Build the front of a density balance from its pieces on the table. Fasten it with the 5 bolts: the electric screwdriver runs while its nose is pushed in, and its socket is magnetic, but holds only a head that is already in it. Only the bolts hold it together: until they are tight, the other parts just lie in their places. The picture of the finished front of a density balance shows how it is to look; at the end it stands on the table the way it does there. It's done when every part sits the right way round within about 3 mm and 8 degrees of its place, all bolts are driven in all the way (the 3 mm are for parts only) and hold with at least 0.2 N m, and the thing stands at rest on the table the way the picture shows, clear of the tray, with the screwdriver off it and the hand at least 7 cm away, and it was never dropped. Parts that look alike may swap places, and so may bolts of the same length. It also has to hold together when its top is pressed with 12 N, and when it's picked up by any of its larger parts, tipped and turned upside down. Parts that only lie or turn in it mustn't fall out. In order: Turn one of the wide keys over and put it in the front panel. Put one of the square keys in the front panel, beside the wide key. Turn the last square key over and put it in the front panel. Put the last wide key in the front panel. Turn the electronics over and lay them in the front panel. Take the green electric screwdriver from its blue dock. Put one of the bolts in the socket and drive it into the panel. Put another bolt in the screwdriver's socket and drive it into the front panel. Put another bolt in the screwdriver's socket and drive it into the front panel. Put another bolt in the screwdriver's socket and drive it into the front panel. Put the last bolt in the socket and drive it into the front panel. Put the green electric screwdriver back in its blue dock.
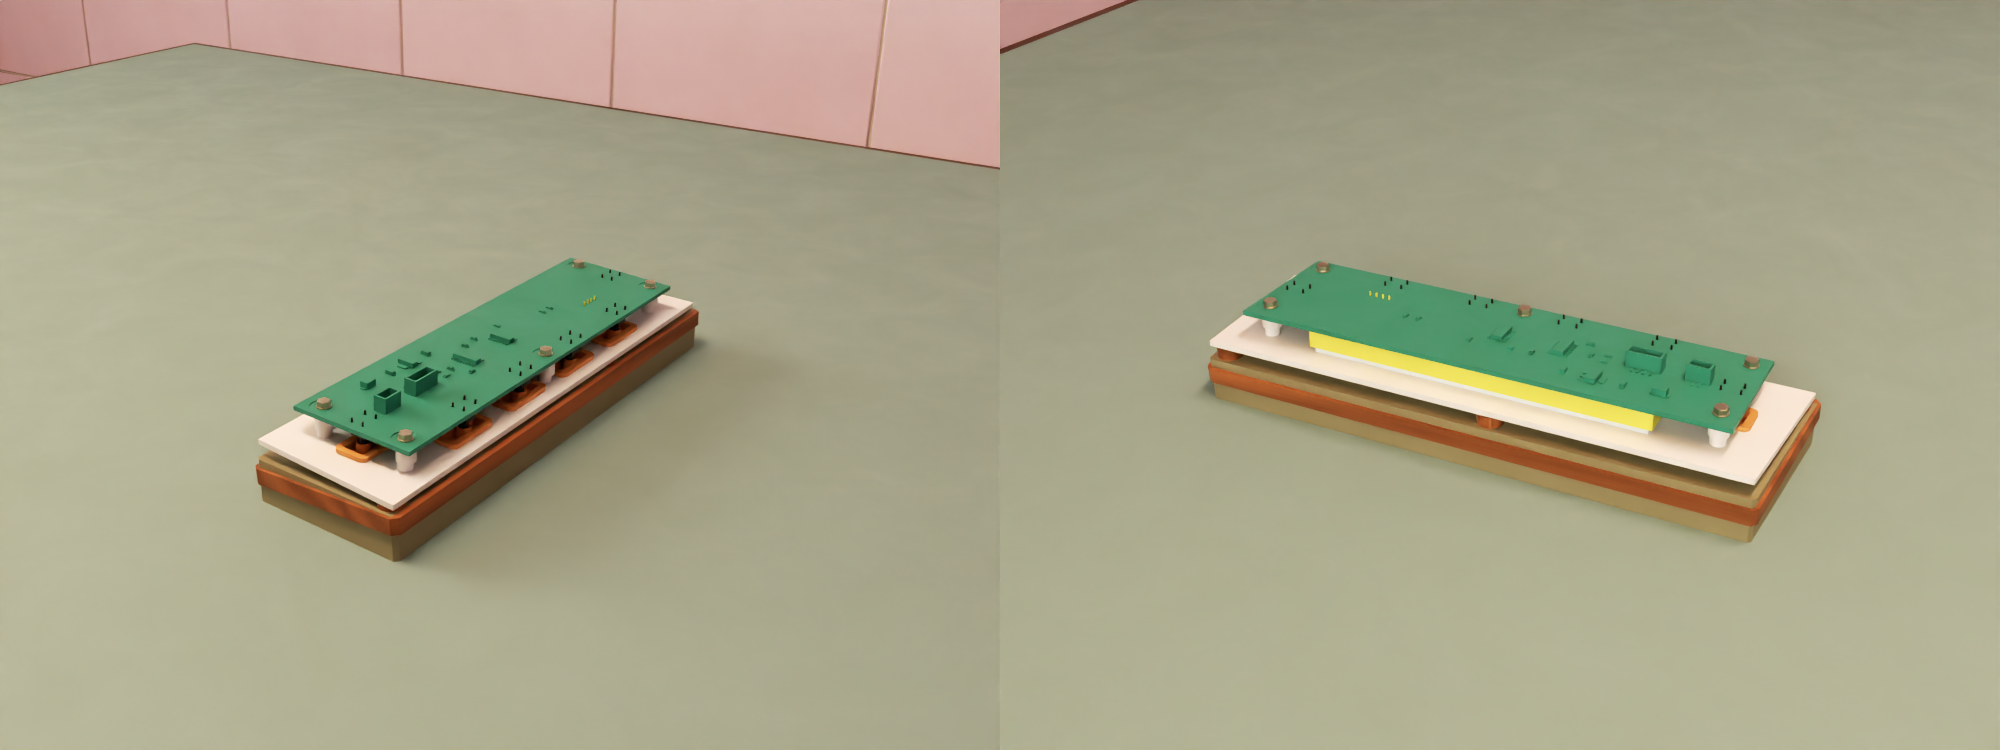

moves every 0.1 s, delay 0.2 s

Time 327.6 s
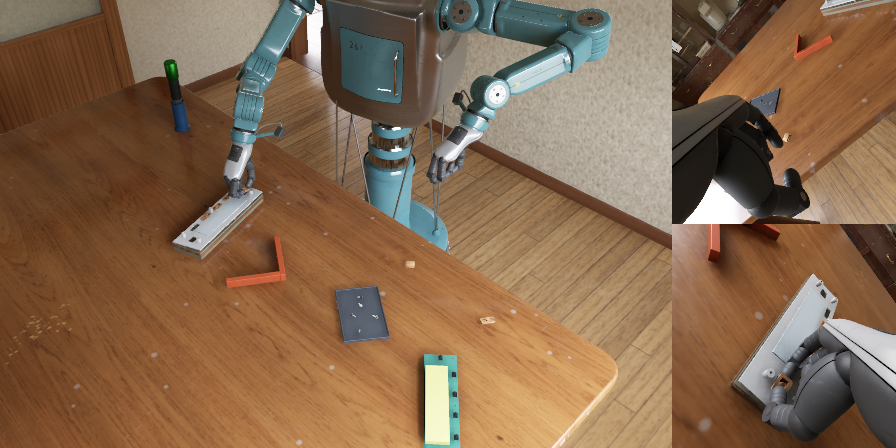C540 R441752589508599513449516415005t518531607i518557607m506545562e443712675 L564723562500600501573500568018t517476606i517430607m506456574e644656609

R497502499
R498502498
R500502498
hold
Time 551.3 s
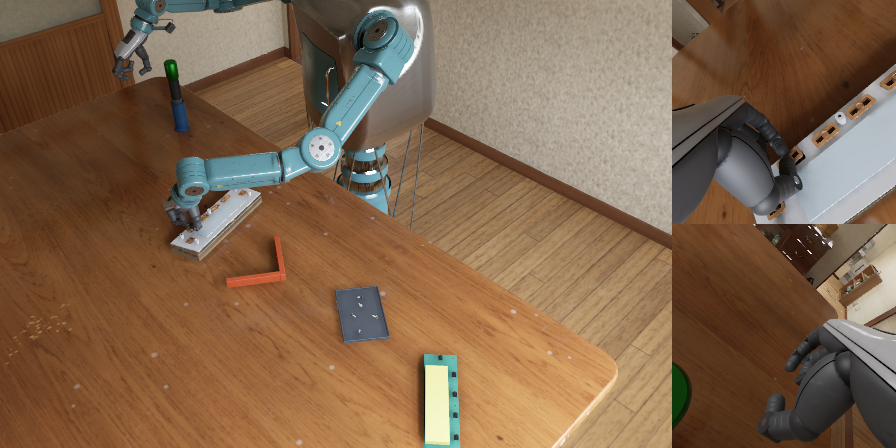C540 R354718679500600500424500435018t517523606i517570608m506543574e414687752 L412752552517599501584486448000t518463606i519443607m507456565e490700558

hold
hold
hold
Li500504498
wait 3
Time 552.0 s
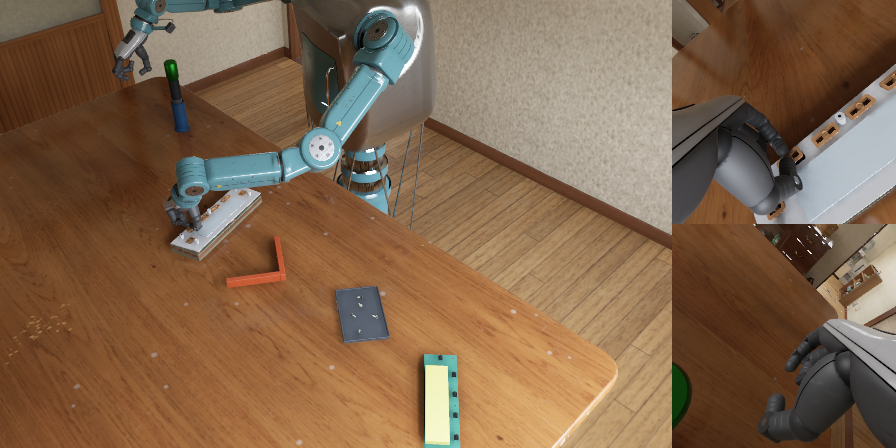C540 R354718679500600500424500435018t517523606i517570608m506543574e414687752 L412752552517599501584486448000t518463606i519443607m507456565e490700558

hold
hold
hold
hold
hold
hold
hold
hold
hold
hold
hold
hold
hold
hold
hold
hold
hold
hold
hold
hold
hold
hold
hold
hold
hold
hold
hold
hold
hold
hold
hold
hold
hold
hold
hold
hold
hold
Lt499497499
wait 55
Li501503498
hold
hold
hold
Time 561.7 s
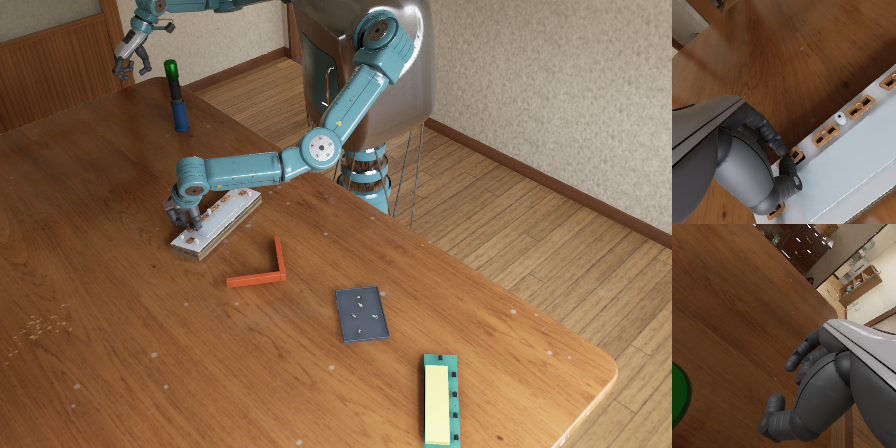C540 R354718679500600500424500435018t517523606i517570608m506543574e414687752 L412752552517599501584486448000t518463606i519444607m507456565e490700558

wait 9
L500501500500501500500
L500501500500502500500
L500501500500503500500
L500501500500503500500
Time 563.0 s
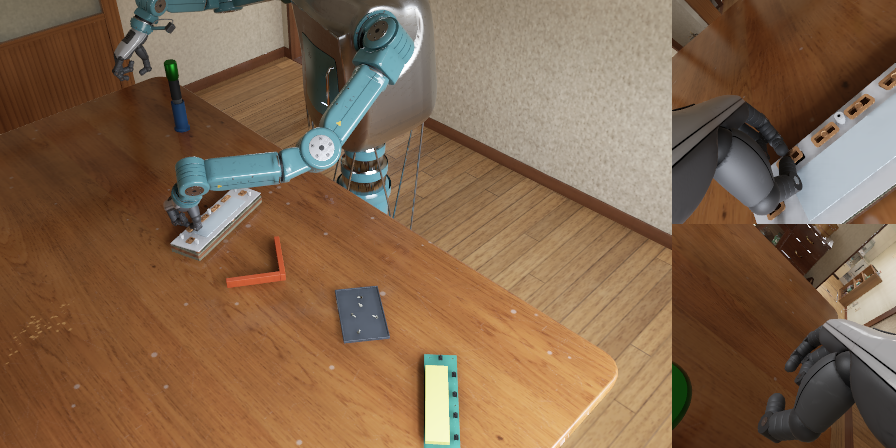C540 R354718679500600500424500435018t517523606i517570608m506543574e414687752 L412752552517599501584486447000t518463606i519443607m507456565e490700558

L500501500500503500500
L501501500500503500500
hold
hold
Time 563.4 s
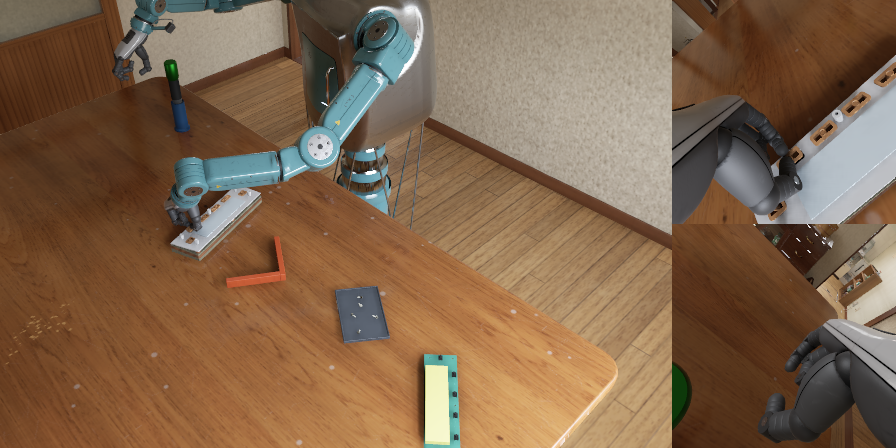C540 R354718679500600500424500435018t517523606i517570608m506543574e414687752 L412752552517599500582486444000t518463606i519443607m507456565e489699559

L501500499
hold
L500501500
hold
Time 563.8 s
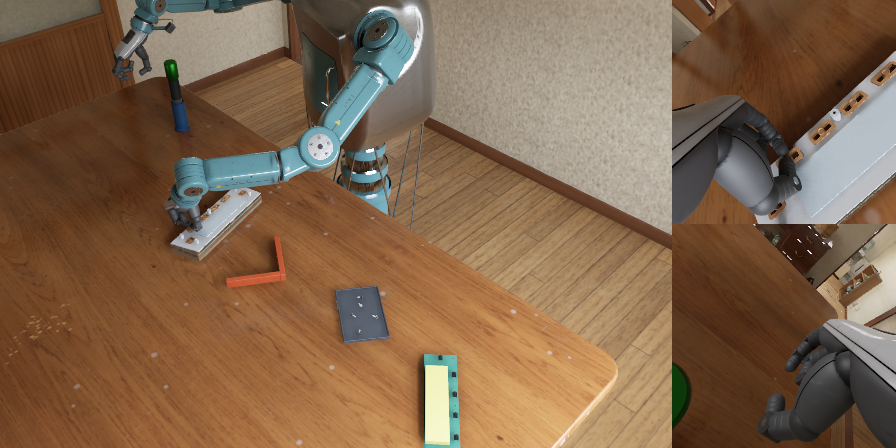C540 R354718679500600500424500435018t517523606i517570608m506543574e414687752 L413752552517599500581486443000t517463606i519443607m507456565e489699558

hold
hold
L499502500
hold
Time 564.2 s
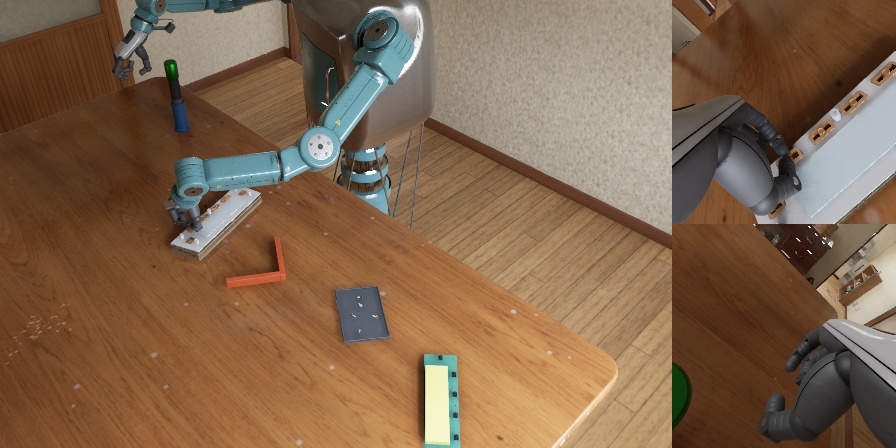C540 R354718679500600500424500435018t517523606i517570608m506543574e414686752 L413752552517599500581486443000t517463606i519443607m507456565e489699558

L499501500
hold
hold
L500501500500501500500
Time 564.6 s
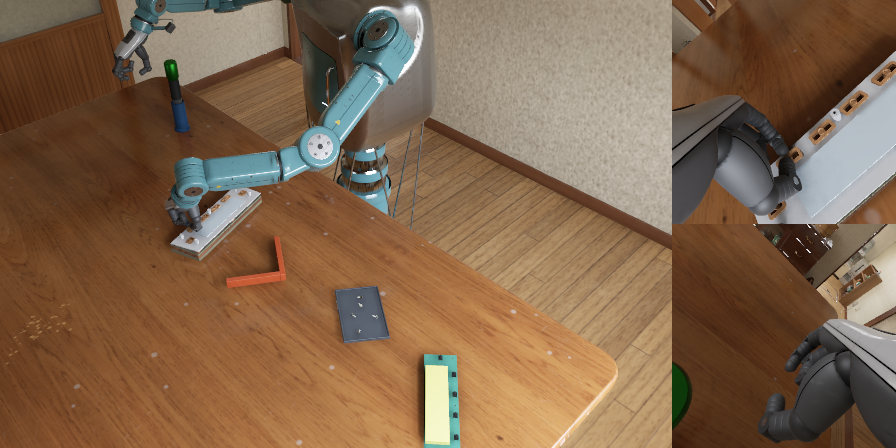C540 R354718679500600500424500435018t517523606i517570608m506543574e414686752 L413752552517599500581486443000t517463606i519443607m507456565e489699558

hold
hold
hold
Le496506508
hold
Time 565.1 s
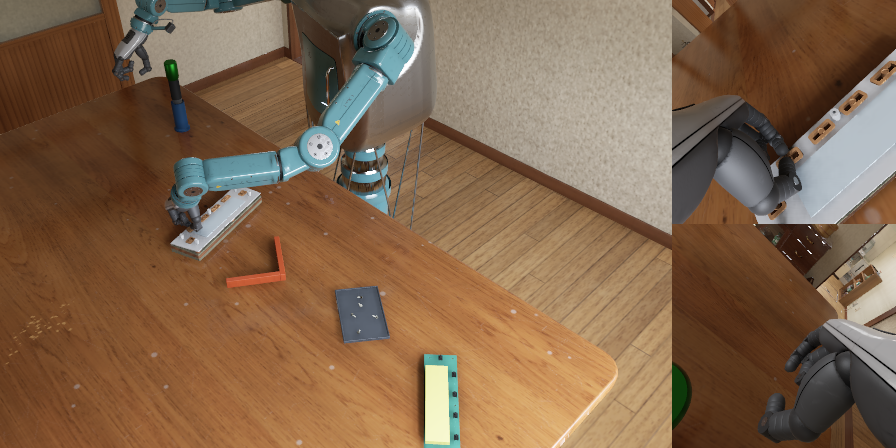C540 R354718679500600500424500435018t517523606i517570608m506543574e414687752 L413752552517599500581486443000t517463606i519443607m507456565e489699558

hold
hold
hold
hold
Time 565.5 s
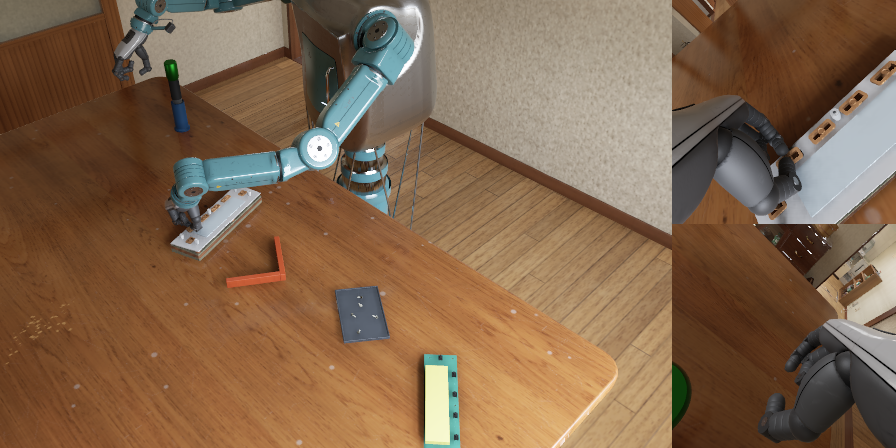C540 R354718679500600500424500435018t517523606i517570608m506543574e414686752 L413752552517599500581486443000t517463606i519443607m507456565e488701560

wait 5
Li500503499
hold
Lt500497499
hold
hold
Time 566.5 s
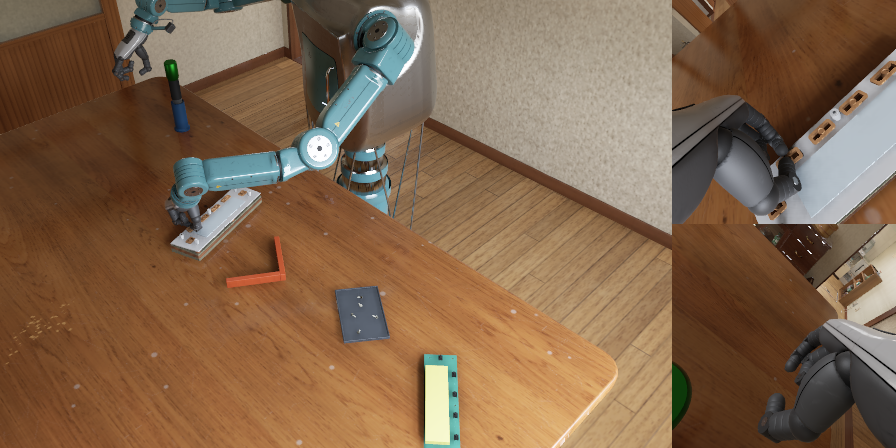C540 R354718679500600500424500435018t517523606i517570608m506543574e414686752 L413752552517599500581486443000t517463606i519443607m507456565e488701560

hold
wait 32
Lt501498499
hold
hold
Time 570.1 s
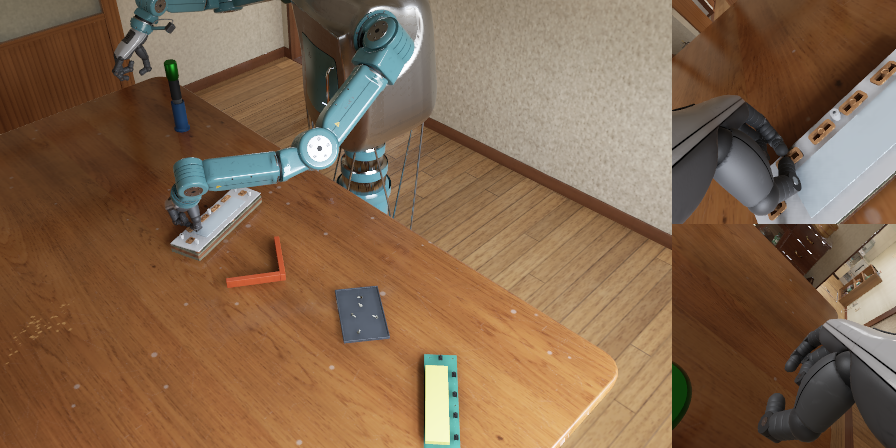C540 R354718679500600500424500435018t517523606i517570608m506543574e414686752 L413752552517599500581486443000t517463606i519443608m507456565e488701560

hold
hold
hold
hold
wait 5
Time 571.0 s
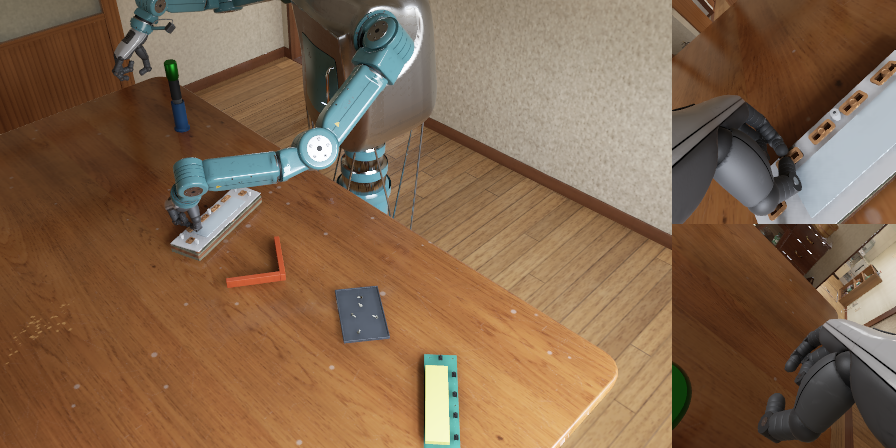C540 R354718679500600500424500435018t517523606i517570608m506543574e414686752 L413752552517599500581486442000t517463606i519443608m507456565e488701560

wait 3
L500501500501499500500i501504498
hold
L500501500500498500500
hold
L501501501500498500500
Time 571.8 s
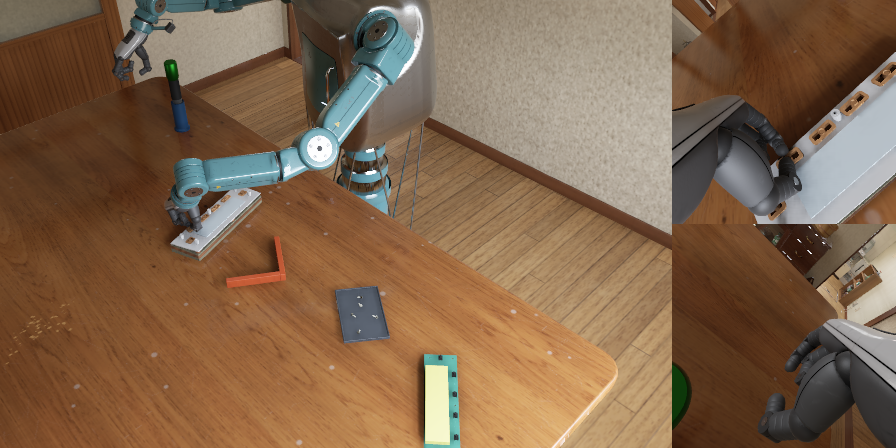C540 R354718679500600500424500435018t517523606i517570608m506543574e414686752 L413752552517599500581486443000t518463606i519444607m507456565e488701560

L501501501500498500500
L500501501500498500500
Li500503498
hold
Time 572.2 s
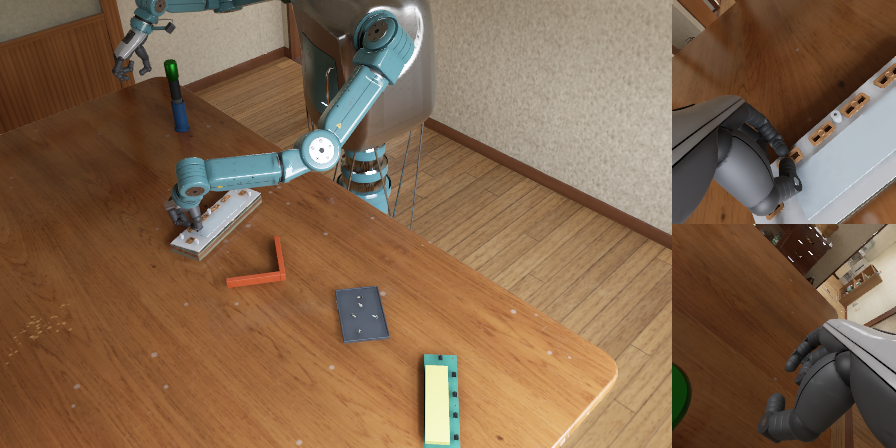C540 R354718679500600500424500435018t517523606i517570608m506543574e414686752 L413752552517599501583486446000t518464606i519444607m507456565e489702560

L500501500
hold
Lt501496499
hold
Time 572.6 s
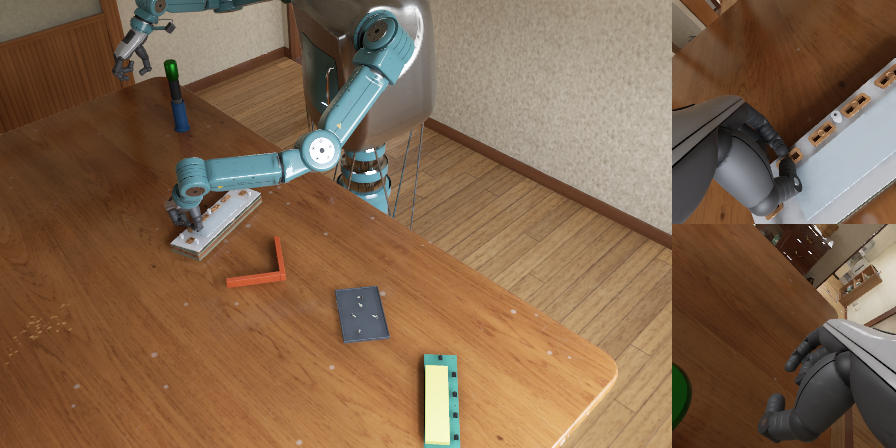C540 R354718679500600500424500435018t517523606i517570608m506543574e414686752 L413753552517599501583486446000t517464606i519444607m507456565e489702560

L500501500
hold
hold
hold
hold
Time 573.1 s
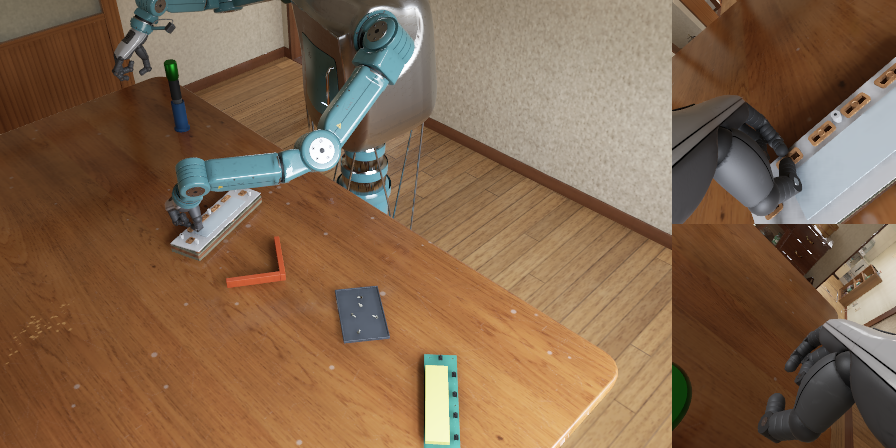C540 R354718679500600500424500435018t517523606i517570608m506543574e414686752 L413753552517599501583486446000t517464607i519444607m507456565e489702560

hold
hold
Le498504505
hold
hold
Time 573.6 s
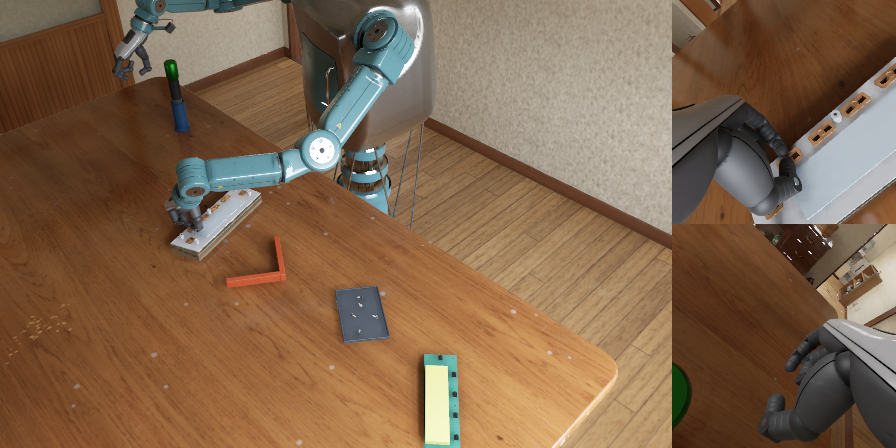C540 R354718679500600500424500435018t517523606i517570608m506543574e414686752 L413753552517599501583486446000t517463607i519444607m507456565e489702560

Li500502499
hold
hold
hold
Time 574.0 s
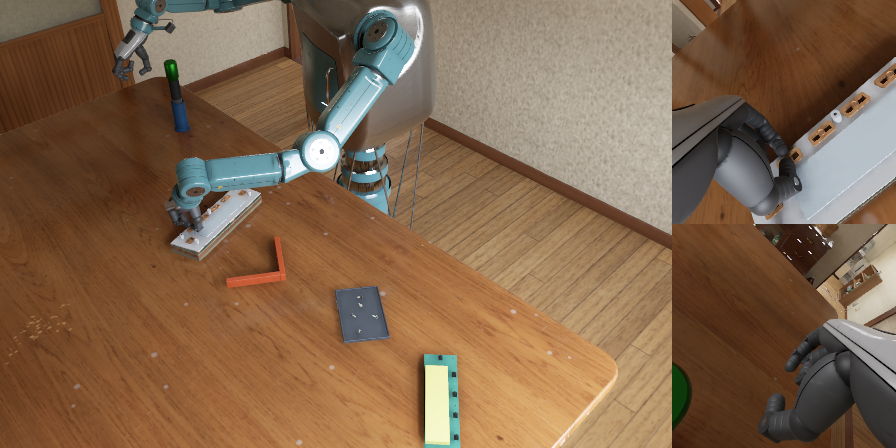C540 R354718679500600500424500435018t517523606i517570608m506543574e414687752 L413753552517599501583486446000t517463607i519444607m507456565e489703562

hold
hold
hold
hold
hold
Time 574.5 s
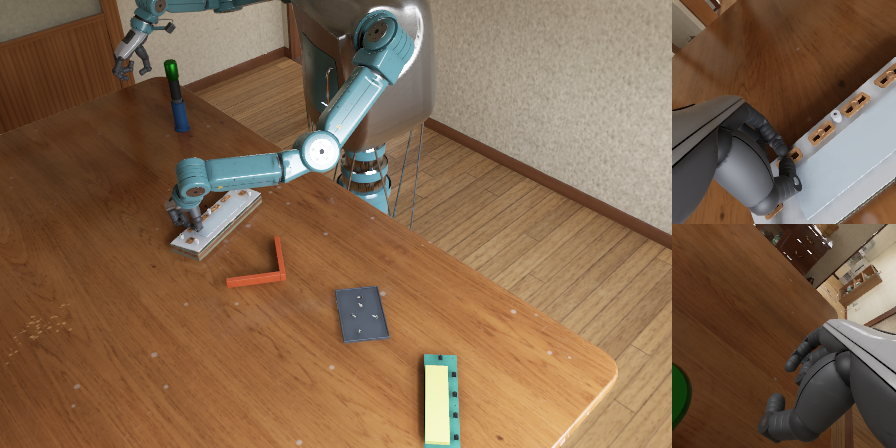C540 R354718679500600500424500435018t517523606i517570608m506543574e414687752 L413753552517599501583486446000t517463607i519444607m507456565e489703562

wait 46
Lt501496498
hold
hold
Lt501497499
Lt500499500i500501500
Lt500501500i500499500
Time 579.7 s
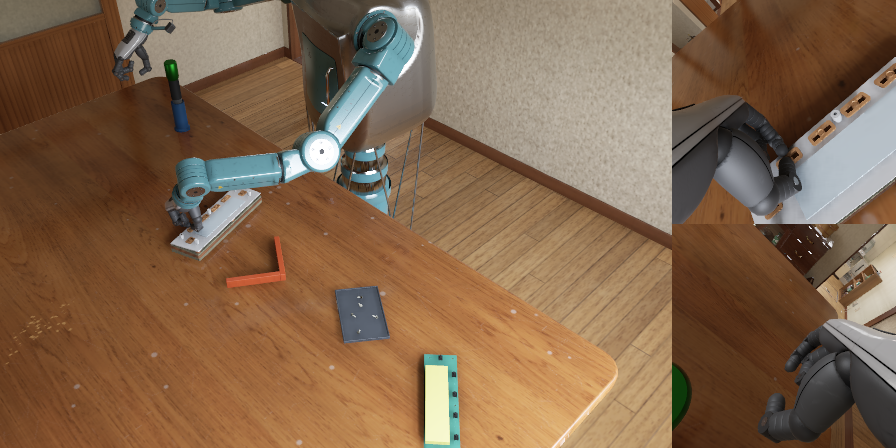C540 R354718679500600500424500435018t517523606i517570608m506543574e414687752 L413753552517599501583486446000t517463606i519443608m507456565e489703562

hold
Lt500503500i500498500
Lt500503501i499497500
Lt500507501i499493500m500501503
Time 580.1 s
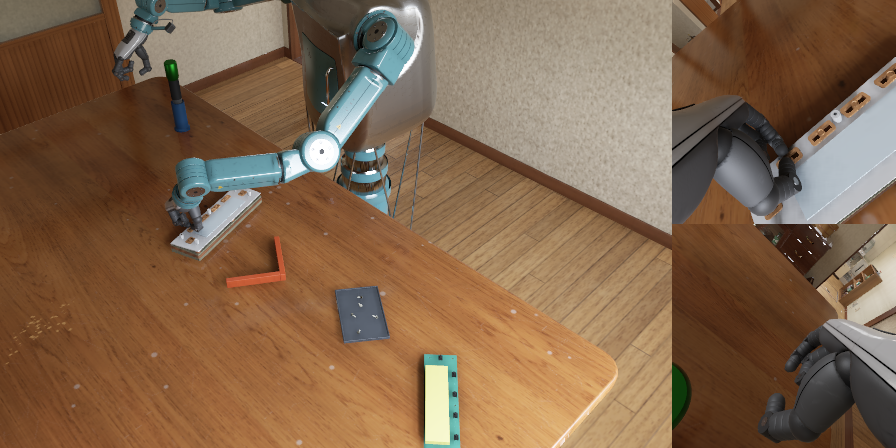C540 R354718679500600500424500435018t517523606i517570608m506543574e414687752 L413753552517599501583486446000t517463606i519443608m507456565e489703562

Lt500509501i499491500m500500506
Lt500509501m500500506
Lt500505500m500500506
Lt500501499
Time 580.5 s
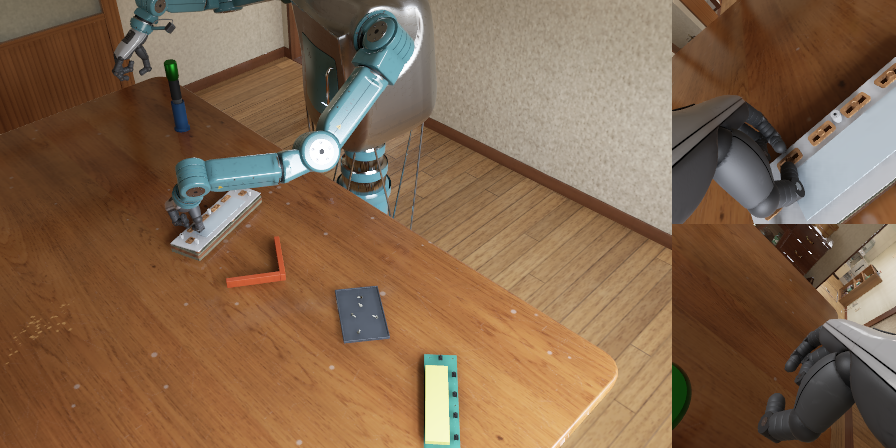C540 R354718679500600500424500435018t517523606i517570608m506543574e414687752 L413753552517599501583486446008t517470607i518436608m507456568e489703562

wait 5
Lm500500501
hold
hold
hold
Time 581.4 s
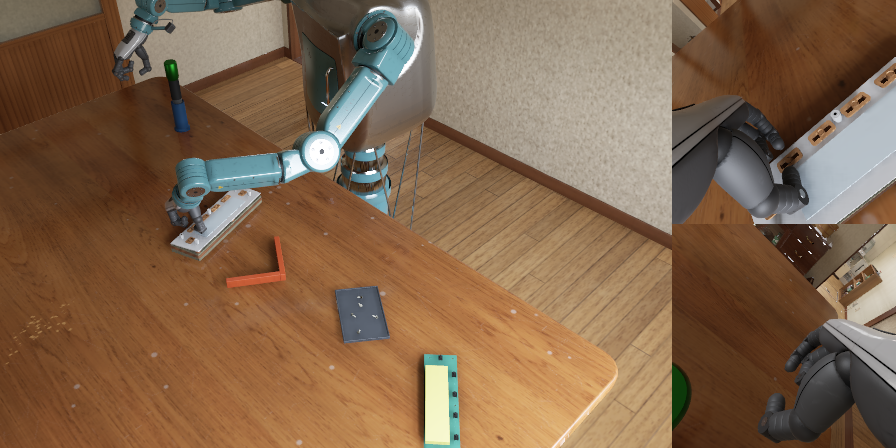C540 R354718679500600500424500435018t517523606i517570608m506543574e414687752 L413753552517599501583486446014t517474606i517432608m507456574e489703562

hold
L500498500
L500494500
L499489500
L499485499500500502500
L499480498500500505500
L499476496500500508500
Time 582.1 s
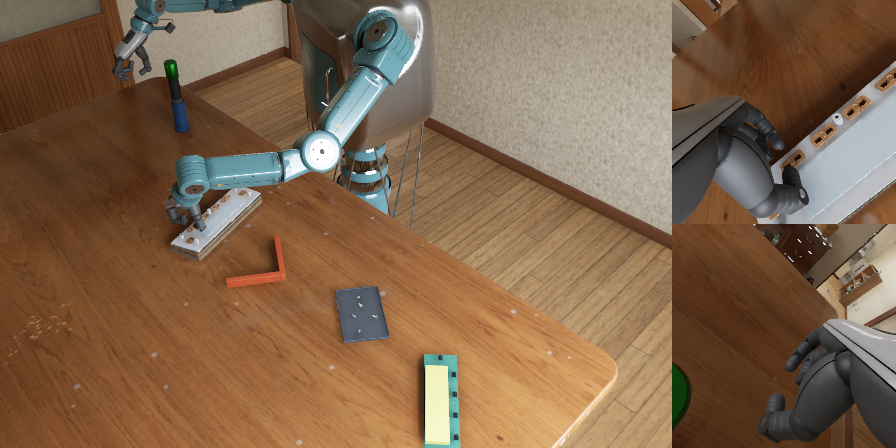C540 R354718679500600500424500435018t517523606i517570608m506543574e414687752 L413750552517599501583486446014t517474606i517432608m507456575e489702561

L499476495500500510500
L499481496500500510500
L499489498500500506500
hold
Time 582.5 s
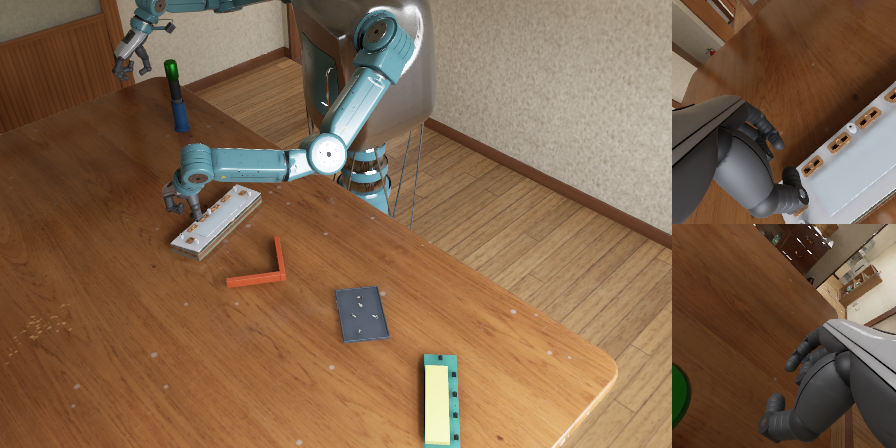C540 R354718679500600500424500435018t517523606i517570608m506543574e414686752 L412741551506600500584495446014t517474606i517432608m507456575e493703559

hold
hold
hold
hold
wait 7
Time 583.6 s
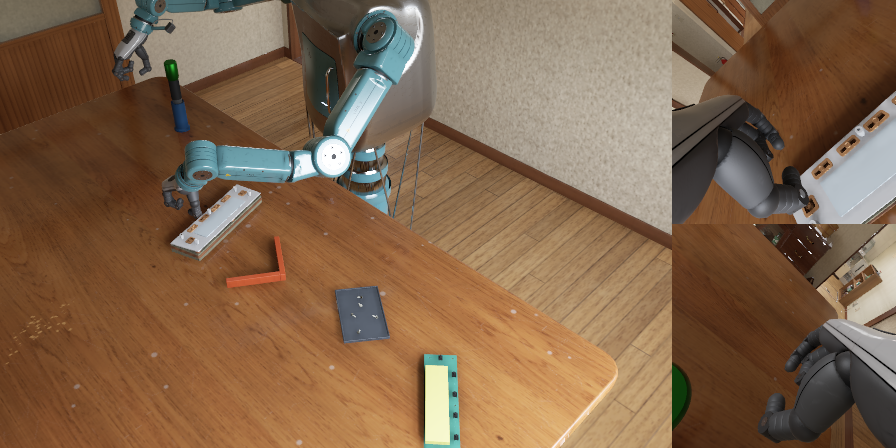C540 R354718679500600500424500435018t517523606i517570608m506543574e414687752 L411738550501600500584499446014t517474606i517432608m507456575e495704558

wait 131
R500497500
R500486500
R501474500
R501465499
R501463499
R500465500
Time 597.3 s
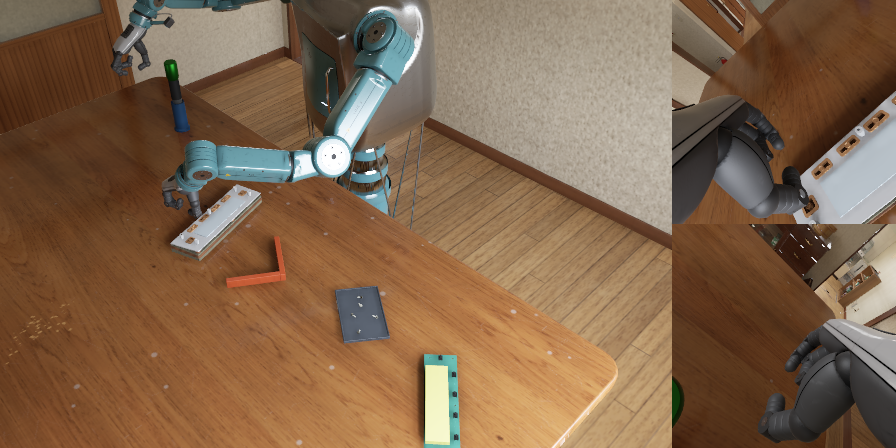C540 R354714679500600500424500435018t517523606i517570608m506543574e413685751 L411738550501600500584499446014t517474606i517432608m507456575e495704558

R500472501
R500484501
hold
hold
